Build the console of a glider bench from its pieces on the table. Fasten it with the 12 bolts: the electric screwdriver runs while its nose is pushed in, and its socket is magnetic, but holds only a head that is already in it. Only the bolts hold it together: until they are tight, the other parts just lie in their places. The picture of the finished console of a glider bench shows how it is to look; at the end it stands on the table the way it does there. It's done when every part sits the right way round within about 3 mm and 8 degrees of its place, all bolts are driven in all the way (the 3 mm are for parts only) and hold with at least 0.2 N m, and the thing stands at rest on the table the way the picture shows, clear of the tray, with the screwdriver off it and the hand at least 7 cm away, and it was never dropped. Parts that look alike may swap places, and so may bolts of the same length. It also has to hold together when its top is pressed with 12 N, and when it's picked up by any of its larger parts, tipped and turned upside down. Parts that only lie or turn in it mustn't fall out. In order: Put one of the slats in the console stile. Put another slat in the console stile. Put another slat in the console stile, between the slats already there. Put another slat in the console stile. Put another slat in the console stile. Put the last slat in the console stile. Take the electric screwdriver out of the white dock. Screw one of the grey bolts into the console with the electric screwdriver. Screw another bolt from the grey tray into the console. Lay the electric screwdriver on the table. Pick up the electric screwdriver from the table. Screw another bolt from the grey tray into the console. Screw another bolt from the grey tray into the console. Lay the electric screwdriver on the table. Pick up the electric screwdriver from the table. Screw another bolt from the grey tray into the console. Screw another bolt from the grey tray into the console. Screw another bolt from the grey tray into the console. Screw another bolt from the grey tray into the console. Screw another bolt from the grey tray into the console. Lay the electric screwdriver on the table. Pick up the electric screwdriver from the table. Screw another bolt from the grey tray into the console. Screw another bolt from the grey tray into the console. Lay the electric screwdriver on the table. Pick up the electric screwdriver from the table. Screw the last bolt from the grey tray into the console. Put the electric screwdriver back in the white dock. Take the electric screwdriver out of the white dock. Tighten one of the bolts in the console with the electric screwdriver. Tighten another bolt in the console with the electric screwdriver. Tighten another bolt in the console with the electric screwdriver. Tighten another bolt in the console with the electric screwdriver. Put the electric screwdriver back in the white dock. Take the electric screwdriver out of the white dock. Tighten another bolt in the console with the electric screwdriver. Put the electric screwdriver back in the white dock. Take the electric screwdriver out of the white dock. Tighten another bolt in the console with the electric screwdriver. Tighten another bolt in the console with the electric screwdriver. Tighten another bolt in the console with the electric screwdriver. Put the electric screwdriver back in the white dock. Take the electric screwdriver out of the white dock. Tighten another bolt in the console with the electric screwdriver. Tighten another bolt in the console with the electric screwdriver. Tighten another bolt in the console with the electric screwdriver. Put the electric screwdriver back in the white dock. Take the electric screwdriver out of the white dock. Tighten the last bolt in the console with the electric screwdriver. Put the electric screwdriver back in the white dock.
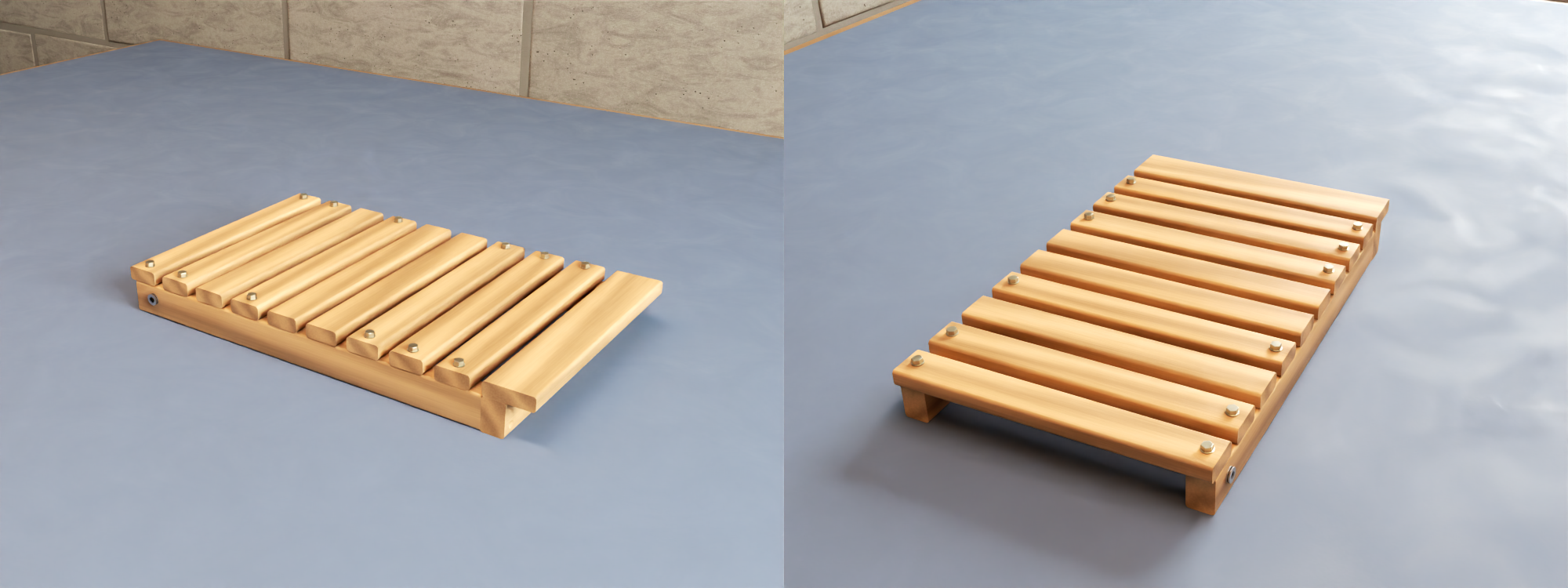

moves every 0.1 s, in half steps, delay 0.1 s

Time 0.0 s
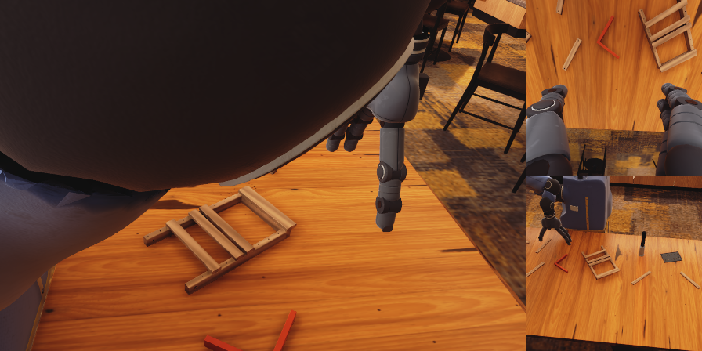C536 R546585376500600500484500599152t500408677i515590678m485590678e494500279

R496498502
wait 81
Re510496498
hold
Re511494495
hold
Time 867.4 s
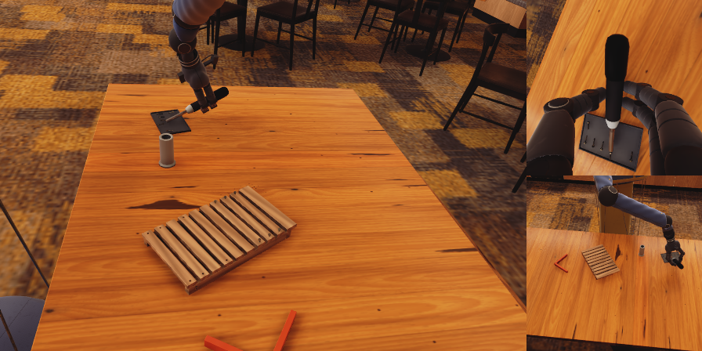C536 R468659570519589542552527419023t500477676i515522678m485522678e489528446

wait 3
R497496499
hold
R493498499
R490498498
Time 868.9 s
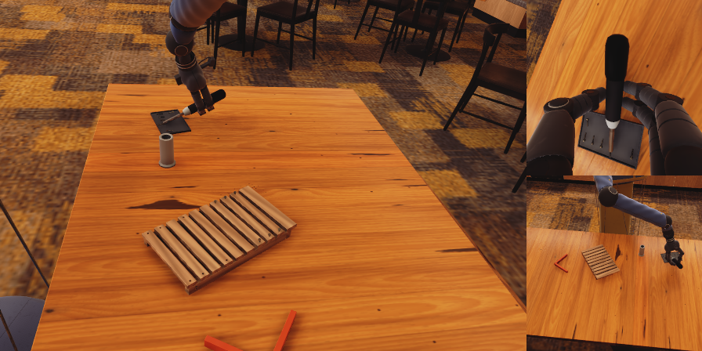C536 R466660569519589542552527419023t500477676i515522678m485522678e489528446

hold
hold
R496496500
hold
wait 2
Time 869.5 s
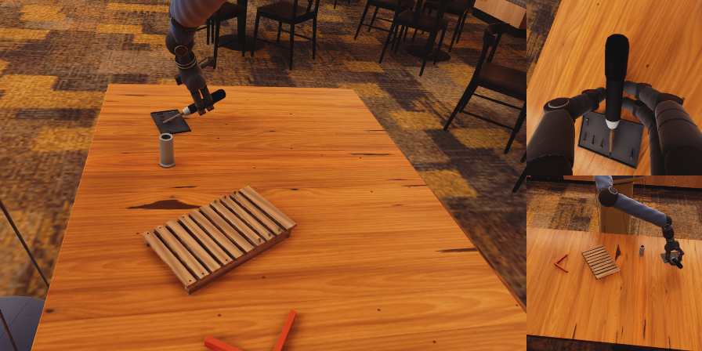C536 R466660570519589542552527419023t500477676i515522678m485522678e489528446

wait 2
R496496500
hold
R497496499
R503494501
R510492504503500501500
R522490510508498503500
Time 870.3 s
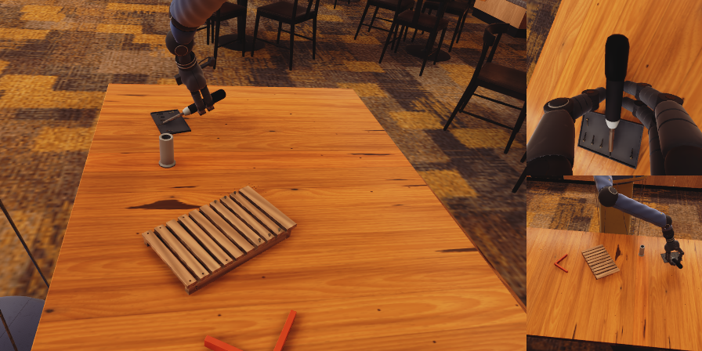C536 R466660569519589541552527419023t500477676i515522678m485522678e489528446

R526490511510496504500
R521490508513494505500
R513490505513494505500
R505492502
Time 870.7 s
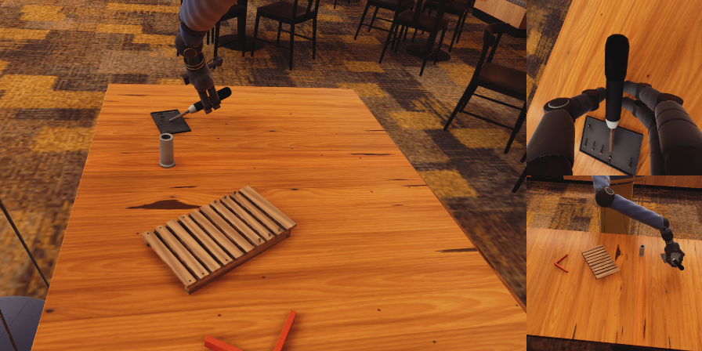C536 R471659572515586548553534422023t500477676i515522678m485522678e491529440

hold
hold
hold
hold
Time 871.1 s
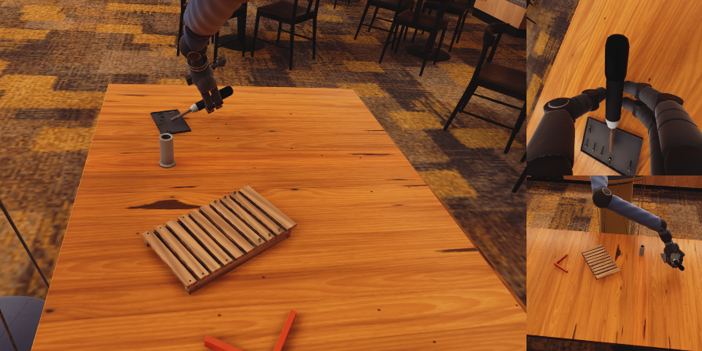C536 R472658572513585551554537424023t500477676i515522678m485522678e492529438

hold
hold
hold
hold
hold
hold
hold
hold
Ri500481493
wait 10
R490496496
